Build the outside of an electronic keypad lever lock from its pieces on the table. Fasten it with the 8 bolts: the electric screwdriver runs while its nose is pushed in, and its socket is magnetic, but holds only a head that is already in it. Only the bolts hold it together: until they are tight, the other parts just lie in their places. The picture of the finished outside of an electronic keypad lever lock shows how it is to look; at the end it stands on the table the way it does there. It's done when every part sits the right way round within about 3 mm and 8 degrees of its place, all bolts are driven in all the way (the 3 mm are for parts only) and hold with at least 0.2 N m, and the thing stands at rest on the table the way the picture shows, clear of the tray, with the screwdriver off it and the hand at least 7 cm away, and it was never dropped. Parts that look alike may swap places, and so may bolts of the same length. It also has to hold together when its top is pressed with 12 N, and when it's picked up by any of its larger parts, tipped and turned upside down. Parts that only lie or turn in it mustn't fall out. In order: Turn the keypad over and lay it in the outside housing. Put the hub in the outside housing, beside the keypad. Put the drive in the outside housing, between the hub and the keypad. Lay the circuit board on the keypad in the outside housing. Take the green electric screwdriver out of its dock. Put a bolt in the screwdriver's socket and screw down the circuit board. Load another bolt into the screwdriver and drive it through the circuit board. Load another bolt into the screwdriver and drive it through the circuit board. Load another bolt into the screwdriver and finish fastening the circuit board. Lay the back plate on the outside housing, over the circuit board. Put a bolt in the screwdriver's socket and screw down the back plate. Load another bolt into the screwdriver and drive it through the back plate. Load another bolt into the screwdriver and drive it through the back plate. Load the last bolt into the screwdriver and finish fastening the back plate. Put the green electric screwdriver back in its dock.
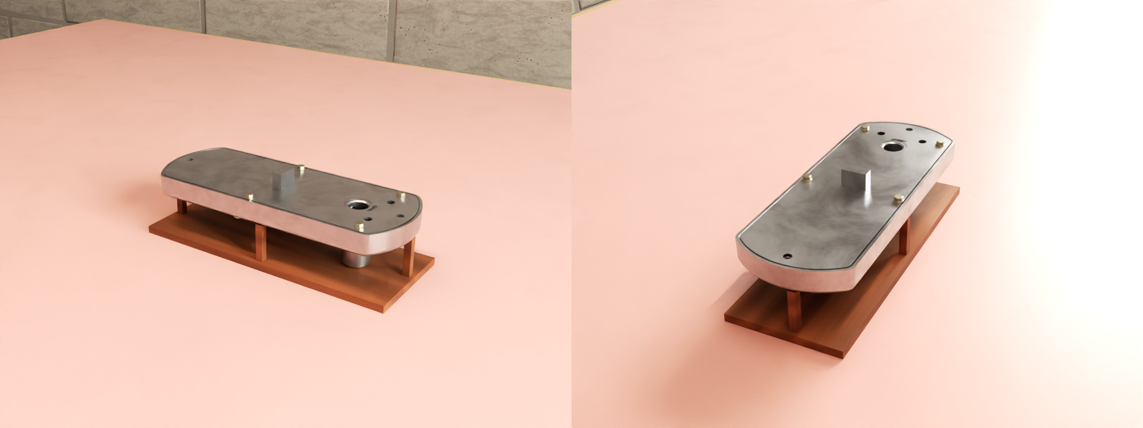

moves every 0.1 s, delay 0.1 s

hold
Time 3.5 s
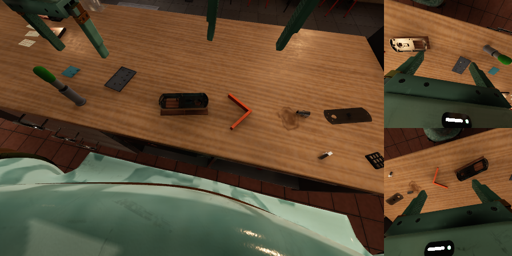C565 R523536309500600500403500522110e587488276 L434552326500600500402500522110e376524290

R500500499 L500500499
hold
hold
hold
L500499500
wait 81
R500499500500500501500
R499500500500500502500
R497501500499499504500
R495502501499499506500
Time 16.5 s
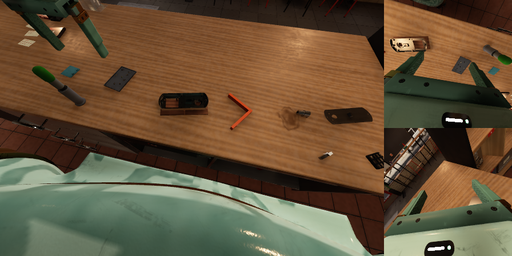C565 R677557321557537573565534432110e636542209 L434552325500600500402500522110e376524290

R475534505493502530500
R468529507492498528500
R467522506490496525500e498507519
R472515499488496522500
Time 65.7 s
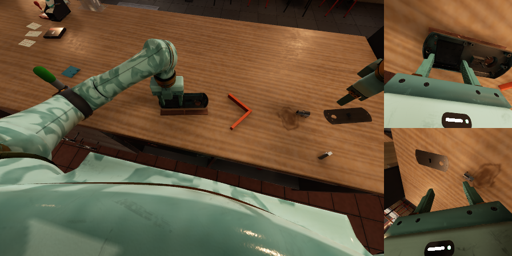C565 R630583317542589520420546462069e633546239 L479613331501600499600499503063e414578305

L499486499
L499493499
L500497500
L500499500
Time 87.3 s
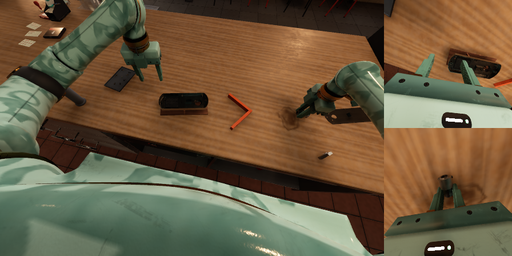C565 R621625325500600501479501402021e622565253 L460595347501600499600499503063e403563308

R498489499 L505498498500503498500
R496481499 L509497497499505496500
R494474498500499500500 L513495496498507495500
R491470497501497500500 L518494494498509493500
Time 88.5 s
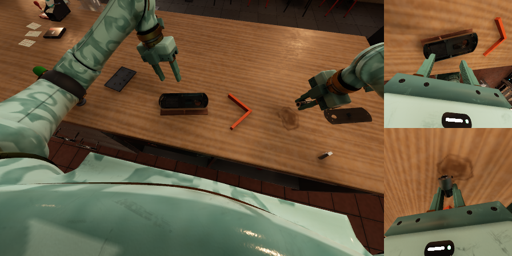C565 R603604322496598519521519404021e628560244 L482589340526595485589470466060e414568311

R470494496511476500500 L522493492497512491500
R470494496511476501500 L522493493497512491500
R470494496511476501500 L522493493497512491496
R471494495511476501500 L522493492498512491500
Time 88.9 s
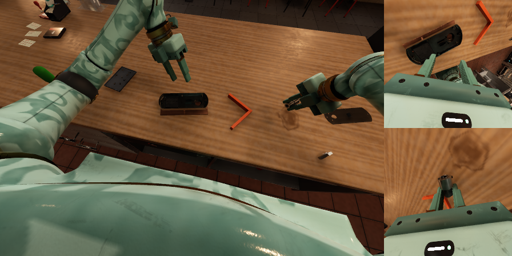C565 R589602321485594532554535423021e628563239 L492586337535590474576457451057e421570313

R470494495511475501500 L521492492498511491500
R470494495511476501500 L521492492497511491500e514499503
R469494495511476501500 L521493492497512491497
R470494495512476501500 L521493492497512491507
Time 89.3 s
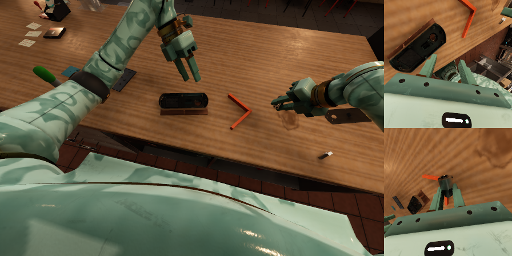C565 R578600320473588539575545451021e628566236 L500583334541585465562447442053e429571314

R470494494512476501500 L521492492497512491500
R469493493511476500500 L521492491498512491500
R470493493511476500500 L521492491498512491496
R470494493511476501500 L521492492497511491500
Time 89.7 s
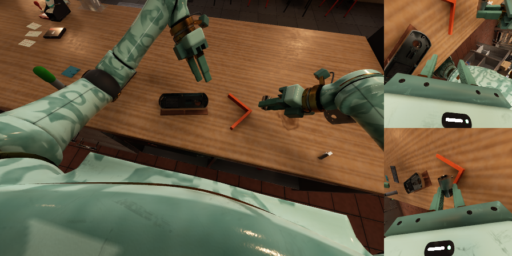C565 R562597317455580540586551495021e626570236 L511580330544576452539436434050e437571315

R470494493511476501500 L520492492497511491500e518495502
R470494492511475501500 L519493492498511491500
R470494491511475501500 L518496491498510492497
R471495492511476500500 L516500490498508494500
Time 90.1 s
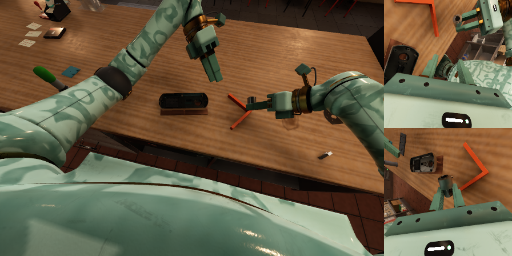C565 R549595314440573533580549536021e622574239 L521577327544568441517429432046e446569316

R473495493510478500500 L513503489499505496500
R477495493508482501500 L510506489499502498500
R482496494506486501500 L508507489500501499497
R489497496505490500500 L507507490
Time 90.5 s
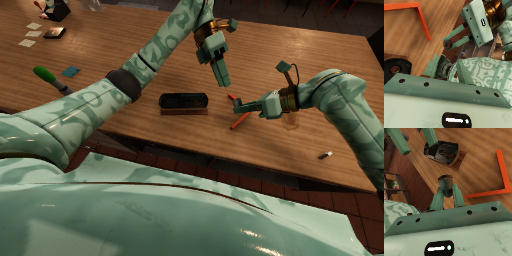C565 R538593311432569523564542564021e618578244 L526578323543563436507427432043e452571314

R494498498503495500500 L505506492500500500500
R498499499501498500500 L503504495
L501502497
L500501498
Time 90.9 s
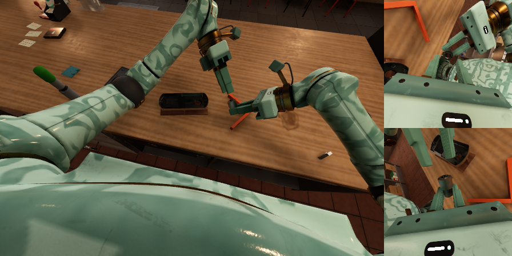C565 R534592310429568519555538574021e616579246 L529581319543563435506427432040e454574312

L500500499
hold
hold
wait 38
L500500499498497503500
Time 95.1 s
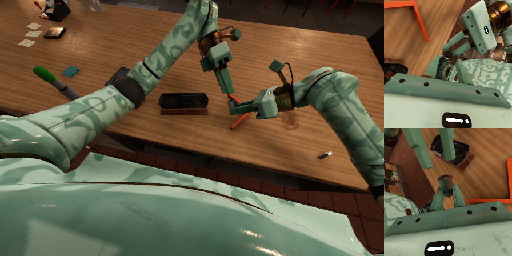C565 R534592310429568518555538574021e616579246 L529582319543563435506427432040e454574312

L500500499495493507500
L500500499491487513500
L501501498487481520500
L501501498485478523500
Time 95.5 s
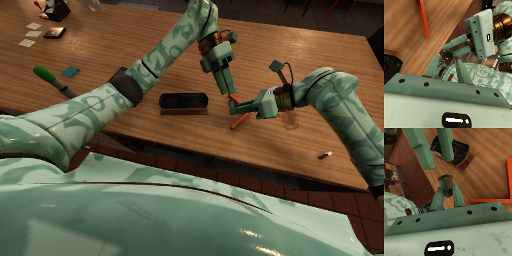C565 R534592310429568518555538574021e616579246 L529582318543563435522423440040e452574313

L500501499484476525500
L500500499484475525500
L500499499484475525500
L500499499483476525500
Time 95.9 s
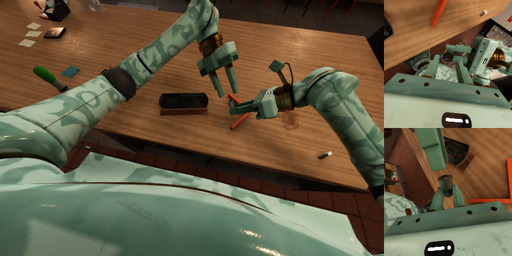C565 R534592310429568518555538574021e616579246 L530583318543563436571433481040e449570315

L499500499483476525500
L500500499485477524500
L501501498486479522500
L503504495489485516500
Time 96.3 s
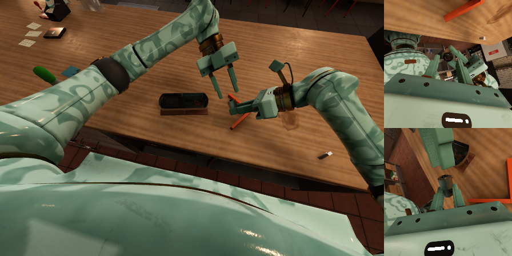C565 R534592310429568518555538574021e616579246 L530583317542563435590465525040e445564318

L505507492494491509500
L505508490497496504500
L505507491
L504505494
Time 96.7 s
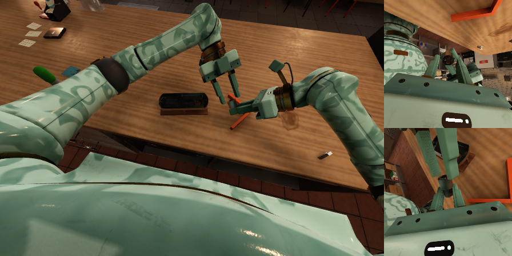C565 R534592310429568518555538574021e616579246 L532586314542563435590479538040e445565318

L502503496500500499460
hold
hold
hold
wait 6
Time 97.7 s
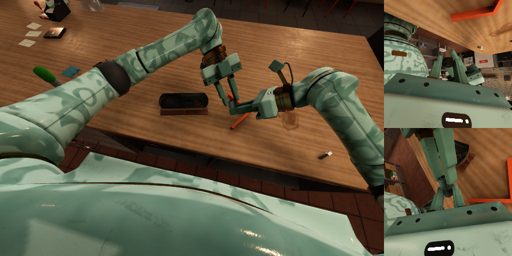C565 R534592309429568518555538574021e616579246 L533587313543563435590479538027e445566317

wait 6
R499499499500500501516
hold
R500500499500500500500
R500500500 L500499499
R500499500
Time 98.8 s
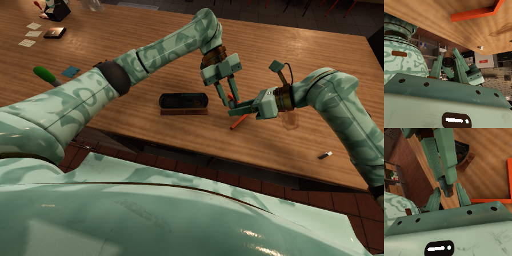C565 R534593309429568518555538574037e616579246 L533587313543563435590479538027e445566317

R502497499
R505494497
R509490496
R515486496
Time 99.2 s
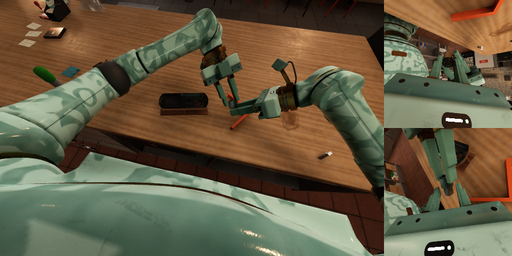C565 R535591309429568518555538574037e617578246 L533587313543563435590479538027e445566317

R522482495500499499500
R528481493499499497500 L500499500500499501500
R535483492498498495500 L499500501501498502500
R541487491497496492500 L497501502502495503500
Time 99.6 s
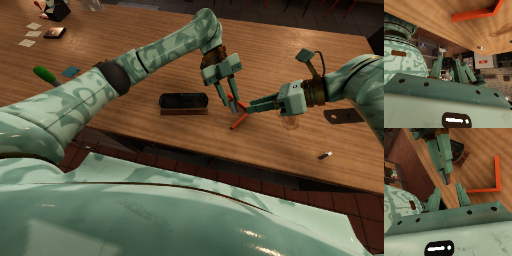C565 R546583306431570517556537574037e623570242 L533587313543563435590479539027e445566317

R546491491496495489500 L495502504502491506500
R550494492496494487500 L492504507502488509500
R553496492495494486500 L490505510504484512500
R555497492495494485500 L489506511505482514500
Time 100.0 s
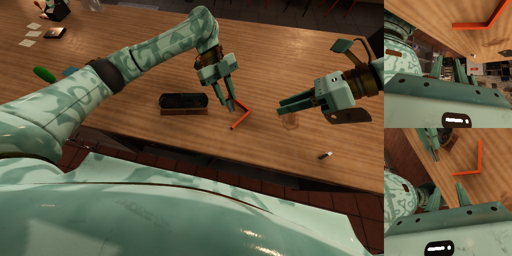C565 R567580303442581509556531577037e630558237 L530589316545570445584487552027e441565318

R555498492495493484500 L488506511504481514500
R554498491495493484500 L487507511504480514500e487492503
R554498491495494485500 L487506512505480514500
R555498491495494485500 L487506512505480515500
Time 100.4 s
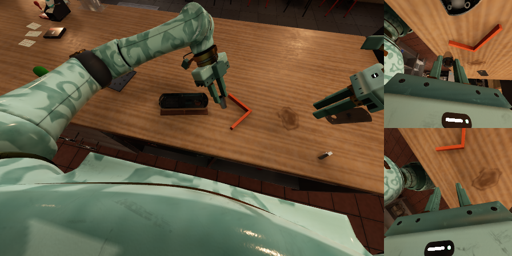C565 R591578299462592498555524580037e634549234 L525592321542583464566500575027e435561319

R555498491495494484500 L486506511505480515500
R550498493495494485500 L486506511505480515500
R541497494496495488500 L485505511505480515500
R531497496497496491500 L485505510505481514500
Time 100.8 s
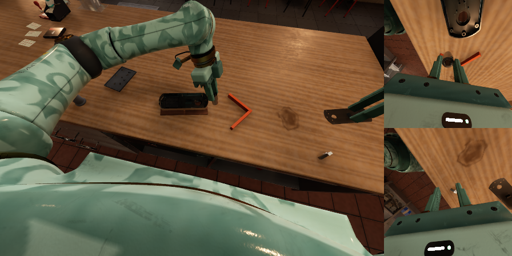C565 R614577296482598489552519583037e635543233 L519595326530594482539505592027e432553322

R521498497498498493500 L485505510505480514500
R512500498499499495500 L485505510504481514500
L485505511504483513500
L486506510504485512500
